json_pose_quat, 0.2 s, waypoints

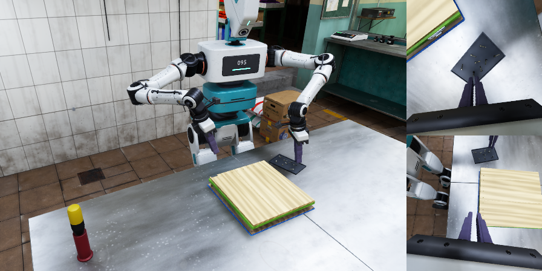R 440 -268 914, 0 37 -93, 100 0 0, 12. L 489 145 798, 5 17 -98, -95 30 0, 6. Base. Camera 1407 -735 1555, -81 35 -47, 39 92 2
{"right": {"position": [0.440, -0.268, 0.914], "rotation": [0.135, -0.694, -0.695, -0.133], "gripper": 0.012}, "left": {"position": [0.489, 0.145, 0.798], "rotation": [0.073, -0.588, 0.804, 0.054], "gripper": 0.006}, "base": [0.000, 0.000, 0.000]}

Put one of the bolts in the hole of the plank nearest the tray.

{"left": {"position": [0.491, 0.145, 0.782], "rotation": [0.074, -0.586, 0.805, 0.054], "gripper": 0.008}}
